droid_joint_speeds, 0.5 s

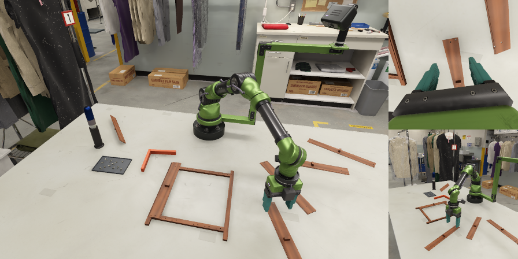R joints -37 54 -4 61 -18 77 -9, 459 320 57, 1 0 -100, -35 94 0, 70. Camera 987 174 691, -80 -21 -56, -24 97 -2

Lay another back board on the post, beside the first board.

[0.00, 0.10, 0.01, 0.03, 0.06, -0.17, 0.08, 0.41]
